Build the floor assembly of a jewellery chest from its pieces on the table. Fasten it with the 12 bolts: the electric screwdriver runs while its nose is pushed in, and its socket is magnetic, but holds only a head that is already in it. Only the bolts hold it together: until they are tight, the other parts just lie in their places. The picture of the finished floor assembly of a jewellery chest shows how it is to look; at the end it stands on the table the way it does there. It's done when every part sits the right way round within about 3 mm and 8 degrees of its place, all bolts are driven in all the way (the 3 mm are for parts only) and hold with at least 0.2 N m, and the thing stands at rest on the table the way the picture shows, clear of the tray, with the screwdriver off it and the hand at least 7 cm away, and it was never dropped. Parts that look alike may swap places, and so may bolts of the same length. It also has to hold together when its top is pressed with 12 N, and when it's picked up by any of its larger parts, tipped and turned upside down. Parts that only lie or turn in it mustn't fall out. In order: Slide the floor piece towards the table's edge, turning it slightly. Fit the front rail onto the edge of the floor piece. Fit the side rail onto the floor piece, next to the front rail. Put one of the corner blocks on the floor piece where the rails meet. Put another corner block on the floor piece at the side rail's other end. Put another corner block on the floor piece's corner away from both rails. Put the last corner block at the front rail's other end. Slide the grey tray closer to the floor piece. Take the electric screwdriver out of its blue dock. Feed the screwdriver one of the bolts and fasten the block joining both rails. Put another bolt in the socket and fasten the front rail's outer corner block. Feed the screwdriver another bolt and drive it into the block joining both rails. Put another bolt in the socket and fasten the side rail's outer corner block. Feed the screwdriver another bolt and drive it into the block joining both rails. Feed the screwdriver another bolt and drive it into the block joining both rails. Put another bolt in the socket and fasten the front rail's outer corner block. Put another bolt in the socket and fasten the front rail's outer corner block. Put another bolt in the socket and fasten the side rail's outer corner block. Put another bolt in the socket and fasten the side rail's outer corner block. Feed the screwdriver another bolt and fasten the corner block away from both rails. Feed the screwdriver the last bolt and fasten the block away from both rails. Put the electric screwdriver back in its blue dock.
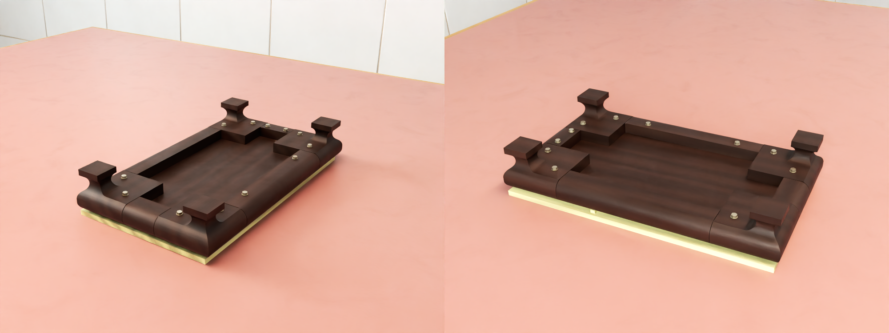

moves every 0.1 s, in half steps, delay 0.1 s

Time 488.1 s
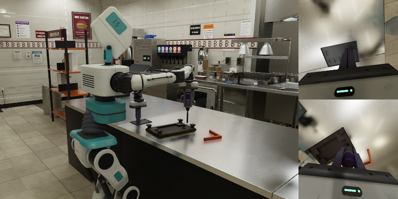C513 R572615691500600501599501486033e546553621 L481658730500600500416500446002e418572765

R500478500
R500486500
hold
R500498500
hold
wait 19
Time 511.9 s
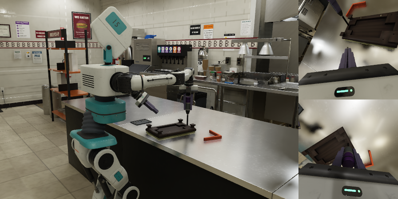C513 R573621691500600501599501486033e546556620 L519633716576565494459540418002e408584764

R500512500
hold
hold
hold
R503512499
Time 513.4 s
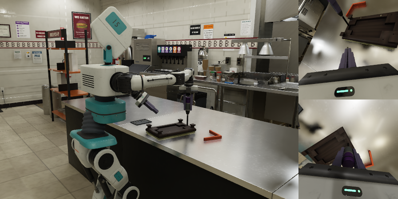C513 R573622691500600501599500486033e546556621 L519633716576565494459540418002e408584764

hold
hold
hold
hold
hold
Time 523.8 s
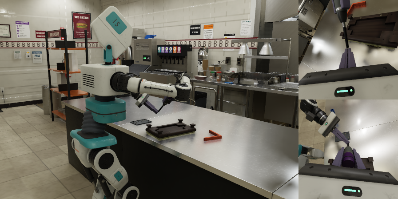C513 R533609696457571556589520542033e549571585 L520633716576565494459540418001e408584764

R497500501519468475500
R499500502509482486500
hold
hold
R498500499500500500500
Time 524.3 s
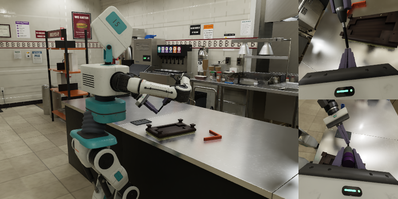C513 R533609697457571556578498562033e549573585 L519633716575565494459540418002e408584764

hold
hold
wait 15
L501500498500500500514
hold
hold
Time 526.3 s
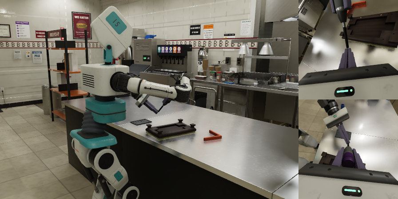C513 R533609696458571556578498562033e549573585 L519633716575565495459540418002e408584764

hold
L500498500
hold
hold
L497502501
R503496499 L495500502
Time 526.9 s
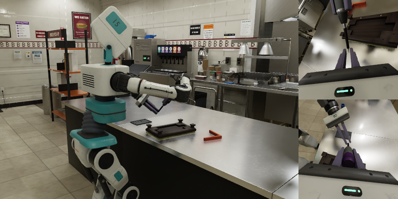C513 R533610697457571556578498562033e549573585 L520633716576565494459540418016e408584764

R503494497 L489498507
R506490494500502500500 L483500511501502503500
R515488495496506501500 L478508520504504512500
R523488495490510499500 L473518529509508522500
R535492497480518495500 L473528541515512531500
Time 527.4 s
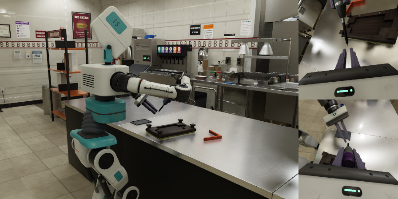C513 R535608696458572556580499561033e549572585 L516633718573568494456540419016e405581765

R544496503475526493500e508460526 L469536551518514540496
R551498505469530491500 L467540556520514545500e539456505
R556498505465534490500 L465540558519516547500
R556498505465536492500 L464536555519516547500
R554502504465536492500 L462538553518516545500
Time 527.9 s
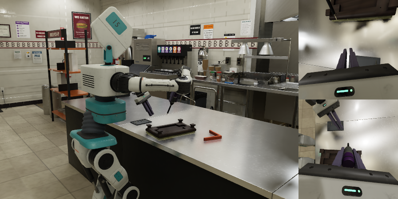C513 R547607696476587544592506539033e550561594 L508643732543590500433532433012e412570767

R556500505465536490500 L470536544516514538500
R554498504465536490500 L478534533513510528500
R551498505465534490500 L486530521509506518500
R547500504467532491500 L493524513505502510500
R537506503474526491500 L496514505
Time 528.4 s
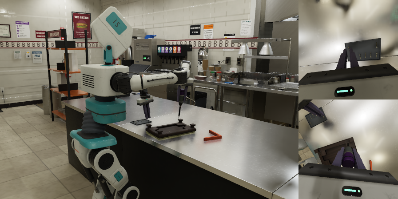C513 R562607697493598516600506503033e547552614 L501652743514599509418516445012e423569764

R527512501481520493500 L500504500
R517516500489512496500
R507516498494506498500
R501510498
hold
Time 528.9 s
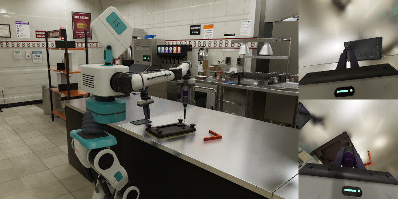C513 R569611697500600500599500486033e543550627 L500654743512599510418515445012e424570764

R500498500
hold
hold
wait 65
R500502500 L499502502500498500500
R500506500 L499506502500496500500
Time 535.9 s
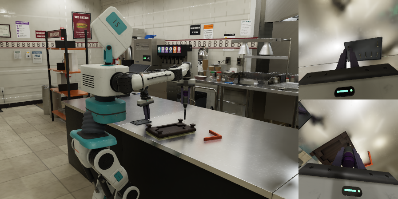C513 R569611697500600500599500486033e543551627 L500654743512599510418515445012e424570764

R500510500 L499508502498496499500
R501512498 L498510499498496499500
R501512498 L498510499
R500510500 L498508499
R500508500 L500506500
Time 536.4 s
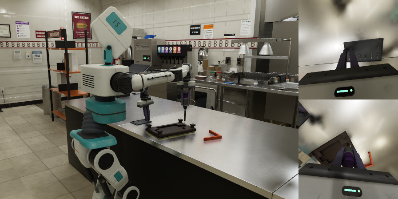C513 R569615697500600500599500486033e543552627 L500656743512599509420515442012e424571764

R500508500 L500506500500500500496
R501506498
R499508497
hold
hold
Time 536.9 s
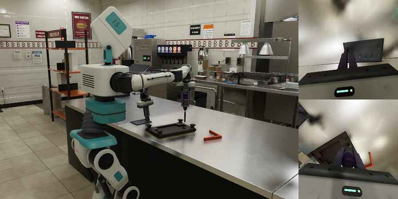C513 R569616697500600501599500486033e543553626 L500657743512599510420515442005e424571764

R500506500 L500500500
hold
hold
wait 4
L498500499
hold
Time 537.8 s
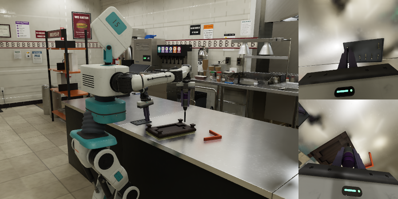C513 R569616697500600501599500486033e543553627 L500657743512599509420515442005e424571764

L498500499499500504500
L498502499495500509500
L500504500489500513500
L502504501488500515500
L502504501491500514500
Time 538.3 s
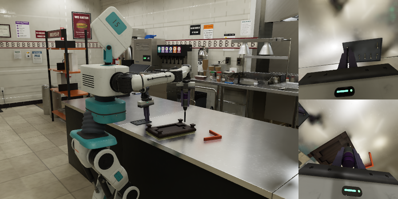C513 R569616697500600501599500486033e543553627 L499658743506600505419508441005e426572763

L500502500495500509500
hold
hold
L500502500501500498495
hold
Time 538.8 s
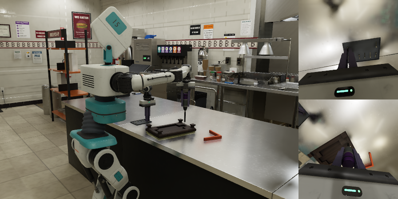C513 R569616697500600501599500486033e543553627 L499658743499600501419500441005e429572762

hold
hold
hold
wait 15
R501504498
R501500498
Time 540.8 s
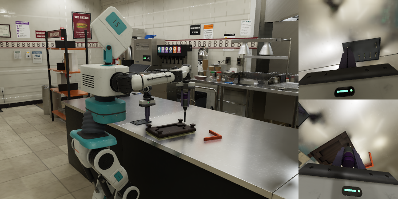C513 R569616697500600501599500486033e543553627 L499658743500600501419500441002e429572762

R500496500
R500496500
R500494500
hold
R501498503
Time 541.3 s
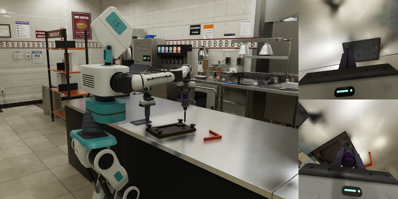C513 R569616697500600500599500486033e543553627 L499658743500600501419500441002e429572762

R501502503
R499506502
R498506499
R498504499
R500502500
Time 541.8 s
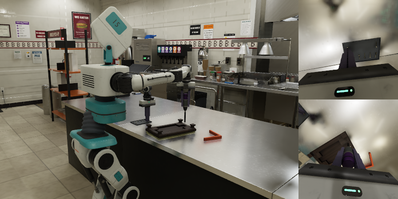C513 R569617697500600500599500486033e543553627 L499658743500600501419500441002e429572762

hold
hold
hold
hold
hold
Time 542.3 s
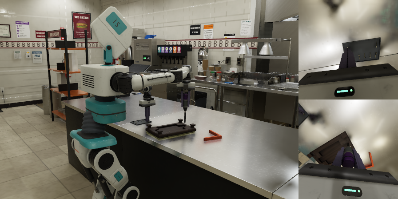C513 R569617697500600500599500486033e543553627 L499658743500600501419500441002e429572762

hold
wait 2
L502498501
R500500500 L503490499
R500502500 L504480495499498497500
R500506500 L506472489497496490500
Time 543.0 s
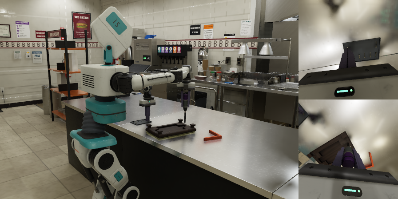C513 R569617697500600500599500486033e543553627 L500657743500600501419500441002e429572762

R499508502 L513470481495494483500
R500508500 L518470472495494479500
R498508499 L525472466495492473500
R499508497 L526472462492490470500
R500512500 L527474461490488467500e464500511
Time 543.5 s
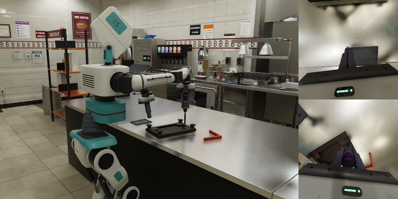C513 R569619697500600500599500486033e543555627 L505649736520598497425513436002e423570764

R500514500 L528474463490488467500
R500512500 L528474463490490467500
R500512500 L528474463492490468500
L528474463492490468500
L528472463492490468500
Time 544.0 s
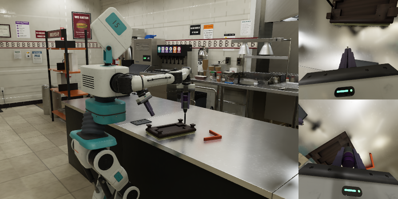C513 R569620697500600500599500486033e543556627 L512641726549587494439529427002e414572766

L525472464492490468500
L525474466492490468500
L523480472493490472500
L519482481495494479500
R500512500 L513488488496496486500
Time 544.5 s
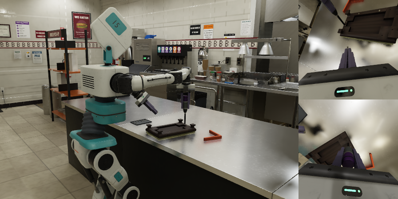C513 R569620697500600500599500486033e543556627 L518634717572569494456539419002e409580765

L506494494
L501500496499500497500
hold
hold
R498512499
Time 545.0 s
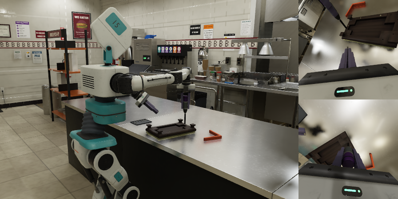C513 R569621697500600500599500486033e543556627 L519633715576565494459540418002e408583765

hold
hold
hold
R500512500
hold
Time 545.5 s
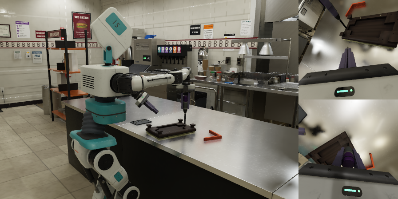C513 R569621697500600500599500486033e543556627 L519633715575565494458540418002e408583765

L502500501
hold
hold
hold
R498512499
